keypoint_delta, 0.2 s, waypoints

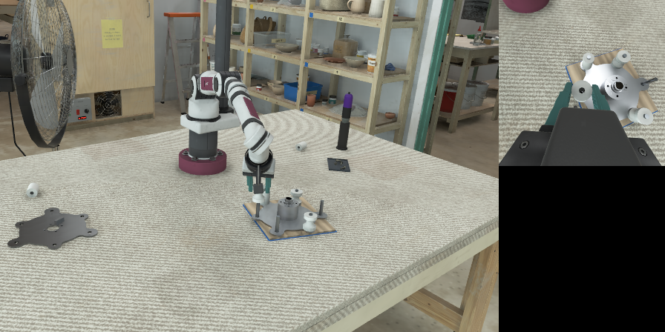R 59 558 1227, 7 78 62, 99 0 -11, 35. Camera 1419, 2 37 93, 100 -6 0

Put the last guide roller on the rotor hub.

R501502502507501497489503499
